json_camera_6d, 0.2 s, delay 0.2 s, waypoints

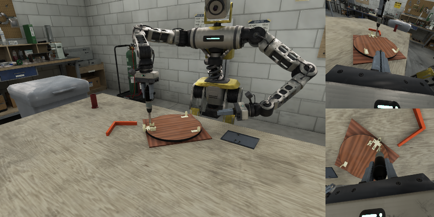R -73 -63 962, 5 93 35, -87 -13 48, 30. L 279 21 949, -96 10 25, 19 -37 91, 2. Base. Camera 481, -4 -93 -37
{"right": {"position": [-0.073, -0.063, 0.962], "rotation": [-0.492, 0.331, -0.806, -0.869, -0.132, 0.476], "gripper": 0.030}, "left": {"position": [0.279, 0.021, 0.949], "rotation": [-0.184, -0.923, -0.338, 0.194, -0.371, 0.908], "gripper": 0.002}, "base": [0.000, 0.000, 0.000]}

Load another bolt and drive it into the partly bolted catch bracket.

{"right": {"position": [-0.072, -0.060, 0.963], "rotation": [-0.490, 0.334, -0.805, -0.871, -0.154, 0.466], "gripper": 0.001}, "left": {"position": [0.280, 0.022, 0.949], "rotation": [-0.193, -0.920, -0.340, 0.193, -0.376, 0.906], "gripper": 0.000}, "base": [0.000, 0.000, 0.000]}
